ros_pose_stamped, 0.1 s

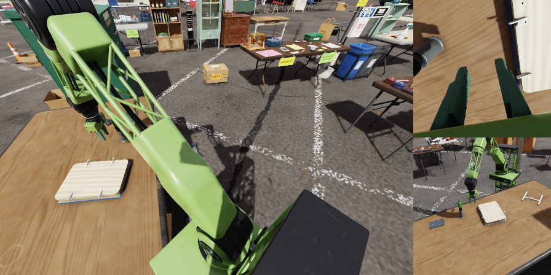R 861 115 158, 4 2 -100, -77 64 -2, 36. Base. Camera -1 138 790, 51 -49 -71, -70 -72 0
pose: {position: {x: 0.8606, y: 0.1151, z: 0.1584}, orientation: {x: -0.423, y: 0.906, z: -0.002, w: 0.023}}
gripper: {position: 0.0360}
base: {forward: 0.0000, left: 0.0000, turn_left: 0.000}

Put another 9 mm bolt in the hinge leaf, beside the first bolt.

pose: {position: {x: 0.8889, y: 0.0970, z: 0.1958}, orientation: {x: -0.413, y: 0.908, z: 0.015, w: 0.067}}
